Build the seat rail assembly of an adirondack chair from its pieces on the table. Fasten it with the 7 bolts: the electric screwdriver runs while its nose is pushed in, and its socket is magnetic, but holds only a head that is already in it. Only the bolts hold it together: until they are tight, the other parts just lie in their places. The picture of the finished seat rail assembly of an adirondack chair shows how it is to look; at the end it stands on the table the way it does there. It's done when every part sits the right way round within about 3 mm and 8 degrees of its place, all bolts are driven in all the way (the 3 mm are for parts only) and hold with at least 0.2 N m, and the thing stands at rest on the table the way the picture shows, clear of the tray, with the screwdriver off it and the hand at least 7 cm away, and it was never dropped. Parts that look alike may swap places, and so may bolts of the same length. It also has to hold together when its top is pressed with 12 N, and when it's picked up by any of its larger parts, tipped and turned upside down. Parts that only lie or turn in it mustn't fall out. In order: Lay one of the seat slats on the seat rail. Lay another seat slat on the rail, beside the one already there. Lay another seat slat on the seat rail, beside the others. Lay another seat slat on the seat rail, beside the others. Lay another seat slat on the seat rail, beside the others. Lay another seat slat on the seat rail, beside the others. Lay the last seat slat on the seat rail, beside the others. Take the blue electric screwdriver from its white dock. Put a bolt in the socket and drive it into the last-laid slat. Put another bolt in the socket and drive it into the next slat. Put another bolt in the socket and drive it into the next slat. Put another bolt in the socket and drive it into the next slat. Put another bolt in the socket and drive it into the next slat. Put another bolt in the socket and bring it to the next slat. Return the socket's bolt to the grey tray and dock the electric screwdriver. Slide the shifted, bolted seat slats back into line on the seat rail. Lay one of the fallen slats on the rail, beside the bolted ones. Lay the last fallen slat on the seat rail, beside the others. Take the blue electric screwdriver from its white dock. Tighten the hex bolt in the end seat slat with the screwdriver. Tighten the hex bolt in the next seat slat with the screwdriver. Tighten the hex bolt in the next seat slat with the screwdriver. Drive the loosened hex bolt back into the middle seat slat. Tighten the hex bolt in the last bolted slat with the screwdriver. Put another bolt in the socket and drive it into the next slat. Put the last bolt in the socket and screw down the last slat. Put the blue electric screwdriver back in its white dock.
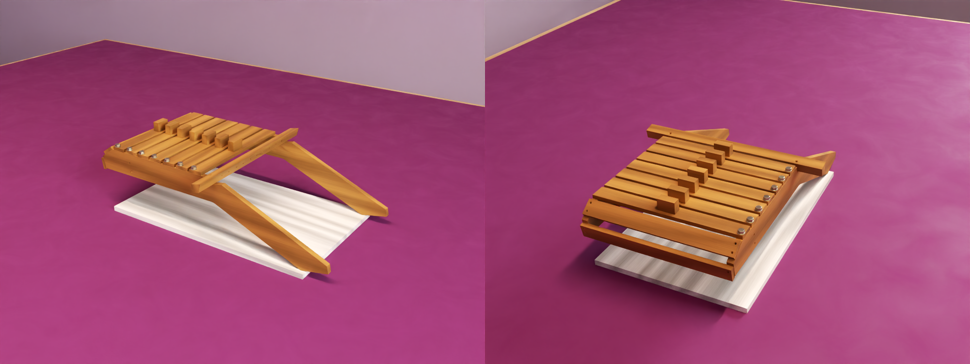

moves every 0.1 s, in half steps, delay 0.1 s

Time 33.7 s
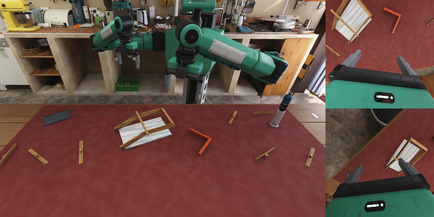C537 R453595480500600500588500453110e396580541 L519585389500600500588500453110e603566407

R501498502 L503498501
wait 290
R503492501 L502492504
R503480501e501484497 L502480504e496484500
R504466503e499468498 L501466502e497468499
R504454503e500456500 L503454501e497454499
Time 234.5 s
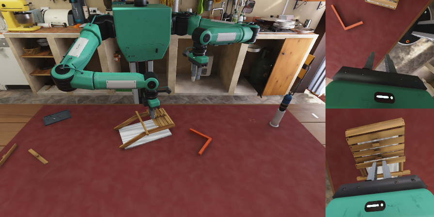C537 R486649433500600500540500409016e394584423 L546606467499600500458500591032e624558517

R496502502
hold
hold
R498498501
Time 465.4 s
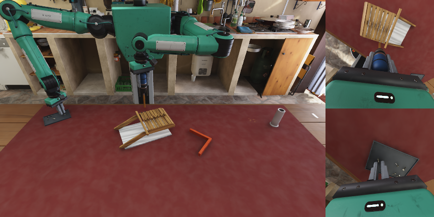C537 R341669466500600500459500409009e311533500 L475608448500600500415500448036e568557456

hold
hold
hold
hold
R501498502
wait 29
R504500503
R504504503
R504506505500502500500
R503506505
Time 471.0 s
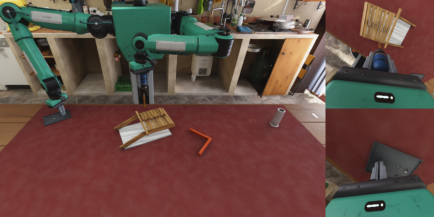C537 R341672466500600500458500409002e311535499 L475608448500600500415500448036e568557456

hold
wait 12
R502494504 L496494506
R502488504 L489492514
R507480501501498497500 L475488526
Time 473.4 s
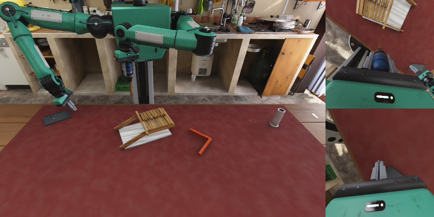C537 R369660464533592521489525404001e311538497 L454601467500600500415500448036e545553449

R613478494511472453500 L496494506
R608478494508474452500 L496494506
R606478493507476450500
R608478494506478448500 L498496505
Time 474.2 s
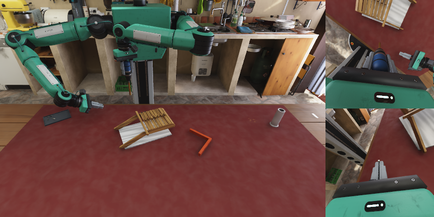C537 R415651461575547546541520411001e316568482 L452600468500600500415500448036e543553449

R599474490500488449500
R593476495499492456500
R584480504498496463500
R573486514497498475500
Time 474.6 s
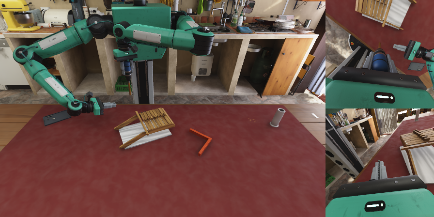C537 R435646459583521551551504414001e323584474 L452600467500600500415500448036e543553449

R565492524499498485500 L502496504
R553496528
R543494526
R529494519
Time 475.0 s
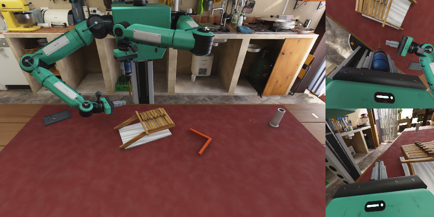C537 R446645464584515552552501415001e328591472 L453600468500600500415500448036e543553449

R514494511
R507496505
R506496504
R506498504
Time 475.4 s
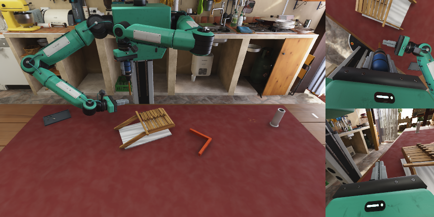C537 R448644465584516552552501415001e328592472 L452600468500600500415500448036e543553449

hold
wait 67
L501498502
L495502498
L490506494
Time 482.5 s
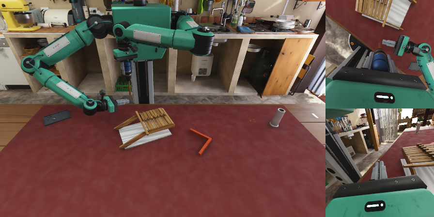C537 R449644465584516552552501415001e328592472 L452601467500600500415500448036e543553449

L485512492
L485516492
L488516494
L495512498
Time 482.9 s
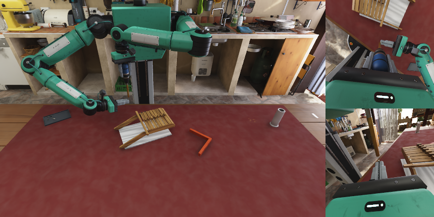C537 R449644465584516552552501415001e328592472 L449604465500600500415500448036e540555449

L498508501
L501504502
L501502502
R502496504 L501504502
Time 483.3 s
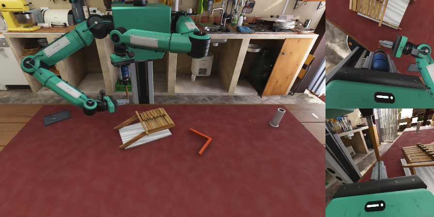C537 R449645465584516552552501415001e328592472 L448606465500600500415500448036e540556449

R502496504499500498500 L502506504
L502508504
L502508504
L502508504
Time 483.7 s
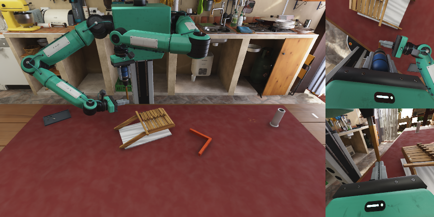C537 R449645465584516551552500415001e328592472 L448607465500600500415500448036e540556449

hold
hold
L502500504
L502496504
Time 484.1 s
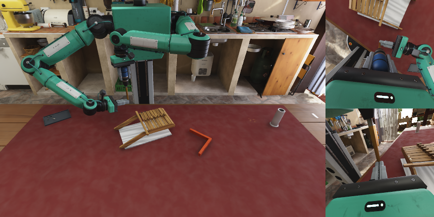C537 R449645465584516551552500415001e328592472 L448607465500600500415500448036e539556449

hold
L501500502
hold
hold
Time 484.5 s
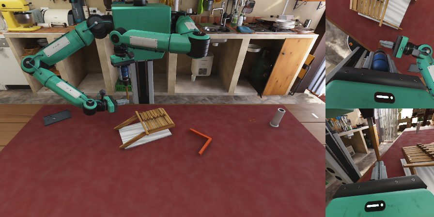C537 R449645465584516552552500415001e328592472 L448607465501600500415501448036e539556449

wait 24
L501498502
L502496504
R501496502500500500500 L501492502
R501496502497500504500 L501490502
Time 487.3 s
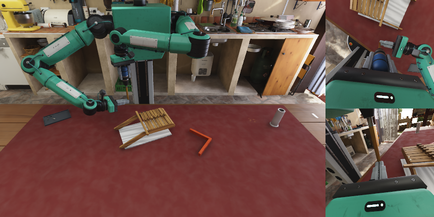C537 R449644465584516552552500415001e328592472 L448606465501600500415500448036e539555449

R501498502495500509500 L501492502499500503500
R501500502493500512500
R500500500493500512500 L503496501
R500500500494500510500 L503498501
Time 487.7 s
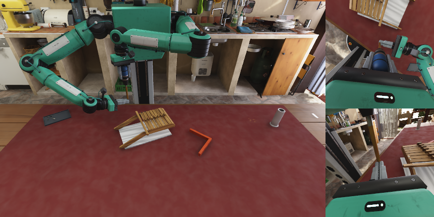C537 R449644465583524551552500415001e327589471 L449606465499600500415499448036e540555449

R499500503496500506500 L501502502
L501504502
R501498502 L500502504
L502504504
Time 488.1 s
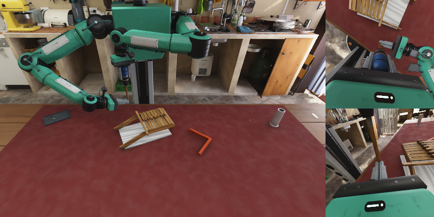C537 R448645465582528550552500415001e327588471 L448606465499600500415499448036e540556449

L502506504
L503508501
L501508502
hold
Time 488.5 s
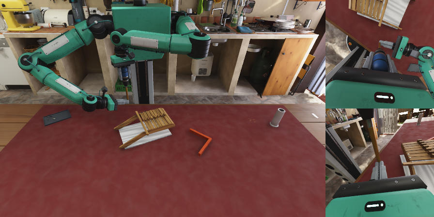C537 R448645465582528550552500415001e327588471 L448607465500600500415500448036e540556449

L502506504
hold
hold
L503502501
L503500501
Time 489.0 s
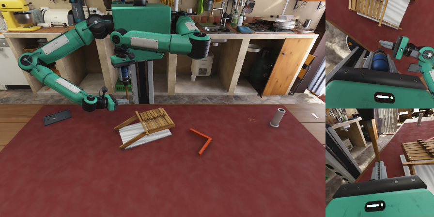C537 R448645465582528550552500415001e327588471 L449607465500600500415500448036e540556449

L501498502
L502498504
hold
hold
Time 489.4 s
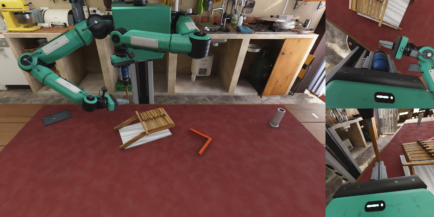C537 R448645465582528550552500415001e327588471 L449607465499600500415499448036e540556449

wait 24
L501498502
L501496502
R502496504504500494500 L502492504
R504496503506500490500 L504490503
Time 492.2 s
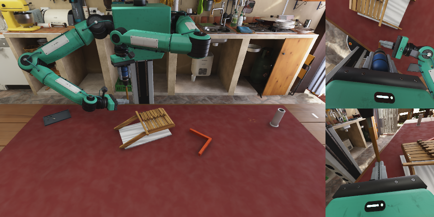C537 R449644465582526551552500415001e327589471 L449606465500600500415500448036e540556449

R504498505510500484500e509516500
R504498505511500481500 L503496501
R502498504509502482500 L503500501
R502498504507502488500 L502502504
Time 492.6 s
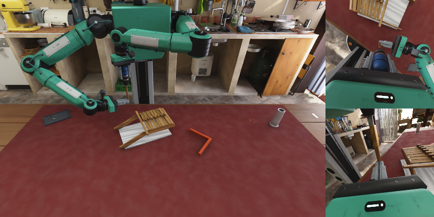C537 R449644465585512552552500415001e329593472 L449606464499600500415499448036e540555449

R502498504505500493500 L502504504
L502506504
L502508504
L500510504
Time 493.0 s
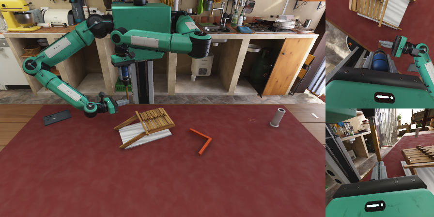C537 R449645465585508552552500414001e329594472 L449607464499600499415499448036e540556449

L500510504
L502508504
hold
hold
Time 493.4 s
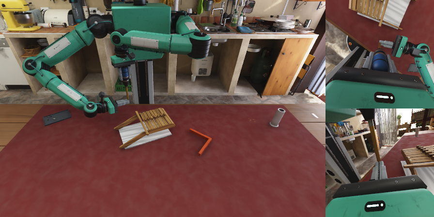C537 R449645465585509552552500414001e329594472 L449608465500600500415500448036e540556449

hold
hold
L501502502
L501500502
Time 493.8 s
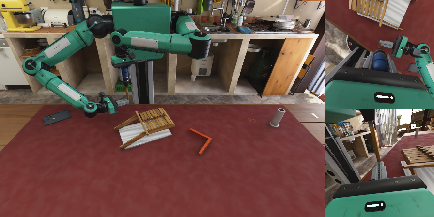C537 R449645465585509551552500414002e329594472 L449608465500600500415500448036e540556449

L503498501
L503496501
hold
hold
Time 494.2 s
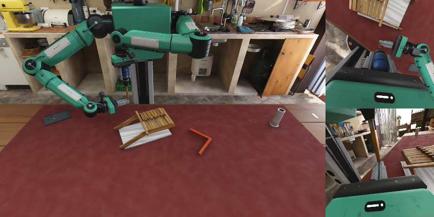C537 R449644465585508552552500414001e329594472 L449607465499600500415500448036e541556449

hold
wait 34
R501498502500500500515
R501498502500500500510
hold
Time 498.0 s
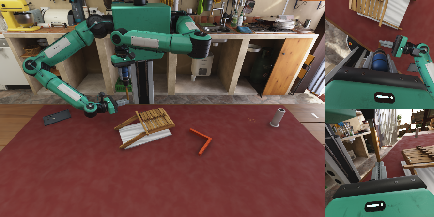C537 R449644465585508552552500414016e329594472 L449607464500600500415500448036e541556449

R502498504
hold
L501494502
hold
L502492504
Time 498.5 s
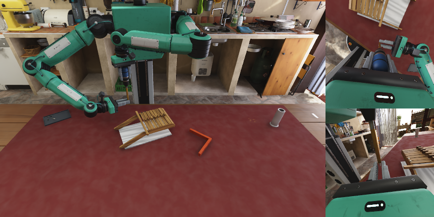C537 R449644465585508552552500414011e329594472 L449607464499600500415499448036e541556449

R498498501
R497498499 L503490505
R495498498 L503488505
R489498496 L504486505
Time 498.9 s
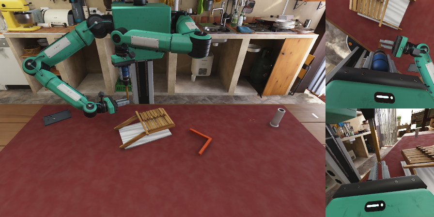C537 R448644465585508552552500414011e329594472 L449606465499600500415499448036e541555449

R488496493498500501506 L504484503
R491496486 L505480502
R497494479497500504506 L510480502
R507492463496500511500 L522482496
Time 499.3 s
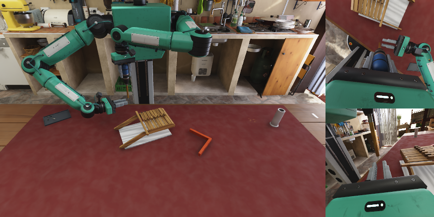C537 R446644462585510552552500414023e328592472 L450603465499600500415499448036e542554449

R517492447493502517506 L534486488
R527492432488504521500 L551490477
R532494423487506524500 L563494470
R542494422486506527500 L570498466
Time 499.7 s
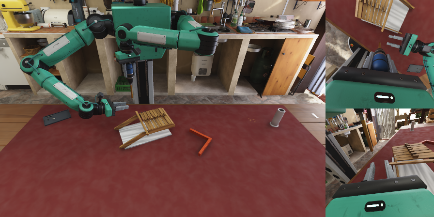C537 R451642448584525548550501413029e332591465 L460601460499600500415499448036e552553451

R556496427485506529500e540492436 L574504464
R568494443485506529500 L569506469
R581492461484508528500 L562508472
R591490483484508528500 L547514482
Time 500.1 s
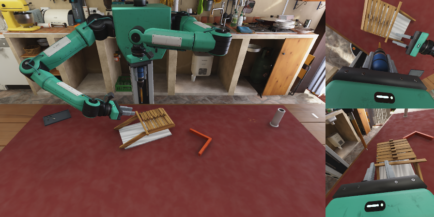C537 R465642435578547541546502411029e342589452 L474603452499600500415499448036e567555455

R594492497484508528500 L531524490
R586500503486508522500 L516524497
R572510503489506519500e568482443 L507522501
R550520503492504515500 L501512506
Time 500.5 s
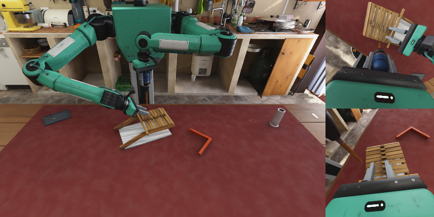C537 R483642434571563532541501409029e356586438 L478609451500600500415499448036e571558457

R531524500494504510500 L501504506
R514528502 L501500506
R503528501 L500500504
R498524501 L499500503
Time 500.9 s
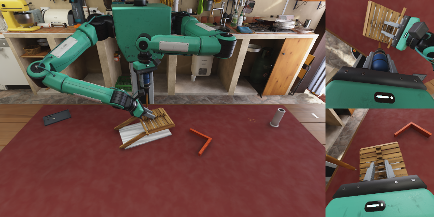C537 R487648434568567530539500408029e361587435 L478610451499600499415499448036e571559457

R501516502
R502508504
R502504504
hold
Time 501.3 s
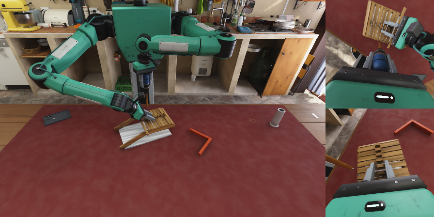C537 R487650434569566529539500408029e362588436 L478610451500600499415499448036e571559457

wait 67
L503498501
L504502503
L505504502
L504506500
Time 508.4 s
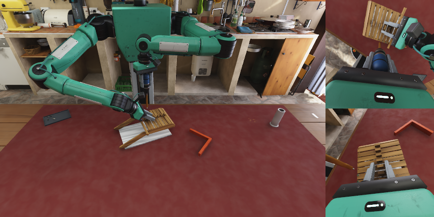C537 R487650434569566529539500408029e362588436 L479611451500600499415499448036e571559458

L505506496
L505506496
L504506498
L503506501
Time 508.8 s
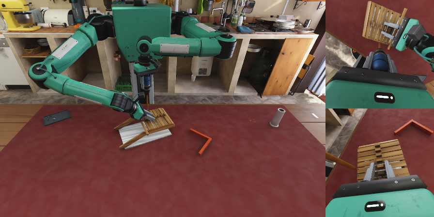C537 R487650434569566529539500408029e362588436 L479613450500600499415499448036e572560458

L503506501
L502504504
L502502504
hold
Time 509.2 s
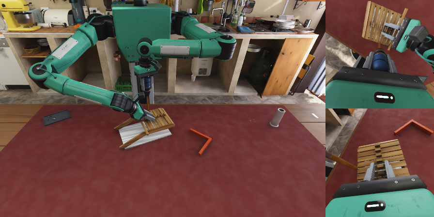C537 R487650434569566529539500408029e362588436 L479615450499600499415499448036e572561458

L502500504
hold
L501500502
L501502502
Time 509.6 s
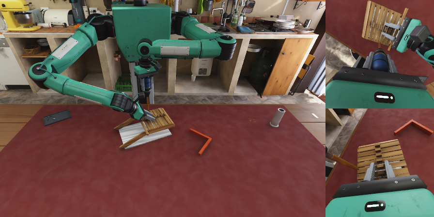C537 R487650434569566529539500408029e362588436 L479615450499600499415499448036e572562458

L501502502
L501502502
L501504502
L501504502
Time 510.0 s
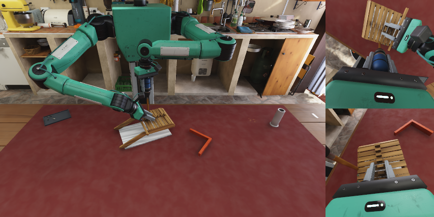C537 R487650434569566529539500408029e362588436 L479616450500600499415499448036e572562458

R501498502500500500500 L501496502
hold
hold
L502498504
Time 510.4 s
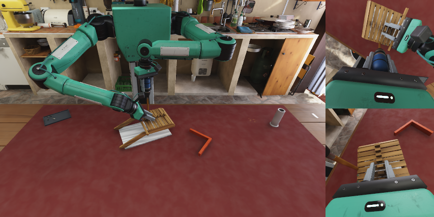C537 R487650434569566529539500408029e361588436 L479616450500600500415499448036e572562458

hold
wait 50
R502500504
R502502504
R503506501499500503500 L501500502
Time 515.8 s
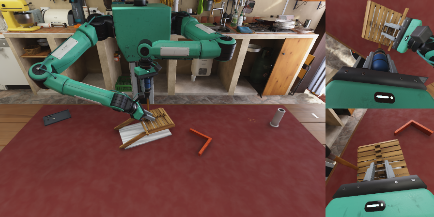C537 R487650434569566529539500408029e362588436 L479616450500600499415499448036e572562458

R503508501
L501504502
L501508502
L502510504
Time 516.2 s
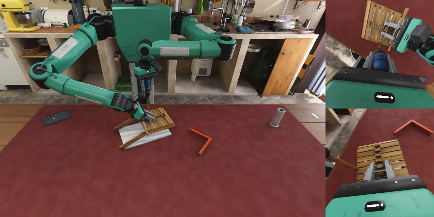C537 R487650434569567529539500408029e362588435 L479617450500600499415499448036e572562458

L502510504
L502510504
L501510502
hold
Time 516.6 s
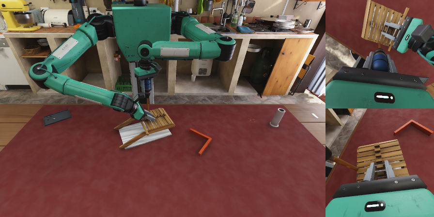C537 R487650434569567529539500408029e362588435 L479617450500600499415499448036e572563458

L503510501
hold
R499508503501500502470
hold
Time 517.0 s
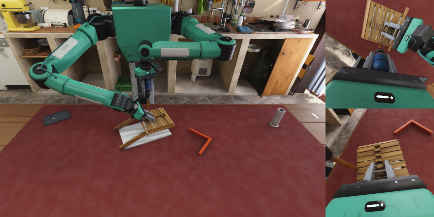C537 R487650434569566529539500408023e362588436 L480617450499600499415499448036e572563458

hold
hold
hold
L501510502
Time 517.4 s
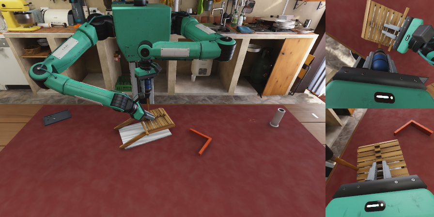C537 R487650434569566529539500408016e362588436 L480617450499600499415499448036e572563458

hold
hold
hold
hold
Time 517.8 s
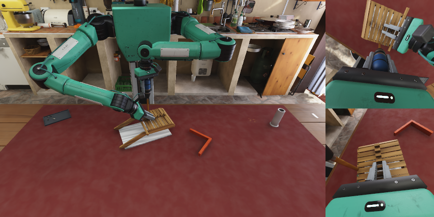C537 R487650434569566529539500408016e362588436 L479618450499600499415499448036e572563458

R500510504
R500512504
hold
hold
